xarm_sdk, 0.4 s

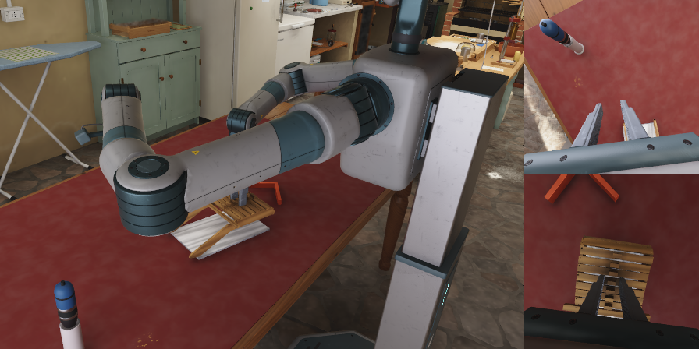R 464 50 857, 0 0 -100, -96 28 0, 32. L 472 470 1017, 0 1 -100, 96 -28 0, 39. Camera -262 1065 1594, 48 -75 -46, -82 -56 6
right.set_servo_cartesian([464.2, 50.1, 857.0, 179.9, -0.2, -106.1])
right.set_gripper_position(214)
left.set_servo_cartesian([471.9, 469.8, 1016.6, -179.9, -0.6, 73.9])
left.set_gripper_position(261)

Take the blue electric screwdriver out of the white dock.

right.set_servo_cartesian([464.0, 46.7, 877.8, 179.8, -0.2, -106.1])
right.set_gripper_position(212)
left.set_servo_cartesian([457.5, 530.3, 1019.8, -180.1, -0.2, 95.6])
left.set_gripper_position(344)
